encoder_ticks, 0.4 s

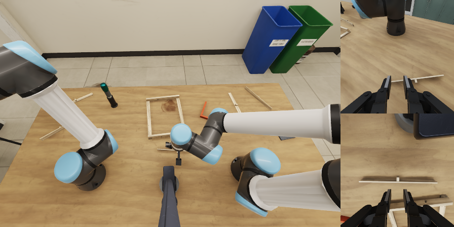R joints 59 -6 137 135 98 63, 168 -55 96, 16 -3 -99, 8 100 -2, 26. L joints -44 23 93 70 100 -10, 424 643 147, -63 -37 -69, -50 86 -1, 27. Camera -91 -2 850, 53 -2 -85, -3 -100 0
2714,1985,3605,3583,3167,2766,26,1545,2306,3110,2850,3186,1934,27

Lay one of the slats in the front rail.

2739,2017,3622,3633,3166,2791,26,1470,2443,3041,2813,3213,1951,27
